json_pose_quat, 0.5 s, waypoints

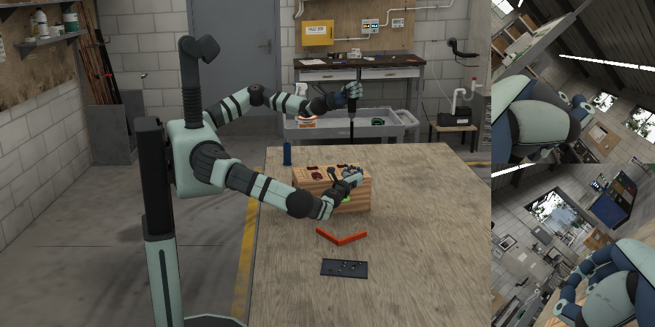R 611 -68 235, 25 95 19, 97 -25 0, 0, tips 16 34 90, 16 45 91, 5 38 53, -8 36 47. L 603 -113 538, -12 -94 31, -97 4 -25, 0, tips 33 -53 86, 17 -30 65, 5 -27 62, -7 -25 57. Base. Camera -135 -1635 892, 20 92 -34, 97 -23 -5
{"right": {"position": [0.611, -0.068, 0.235], "rotation": [0.472, -0.505, -0.388, -0.610], "gripper": 0.000, "thumb": [0.016, 0.034, 0.090], "index": [0.016, 0.045, 0.091], "middle": [0.005, 0.038, 0.053], "ring": [-0.008, 0.036, 0.047]}, "left": {"position": [0.603, -0.113, 0.538], "rotation": [0.530, 0.327, -0.488, 0.612], "gripper": 0.000, "thumb": [0.033, -0.053, 0.086], "index": [0.017, -0.030, 0.065], "middle": [0.005, -0.027, 0.062], "ring": [-0.007, -0.025, 0.057]}, "base": [0.000, 0.000, 0.000]}

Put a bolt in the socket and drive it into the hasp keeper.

{"right": {"position": [0.611, -0.063, 0.238], "rotation": [0.470, -0.507, -0.387, -0.610], "thumb": [0.017, 0.040, 0.087], "index": [0.017, 0.039, 0.087], "ring": [-0.008, 0.035, 0.047]}, "left": {"position": [0.603, -0.114, 0.538], "rotation": [0.528, 0.329, -0.489, 0.611], "thumb": [0.028, -0.063, 0.080], "index": [0.017, -0.036, 0.042], "middle": [0.005, -0.038, 0.045], "ring": [-0.006, -0.037, 0.042]}}
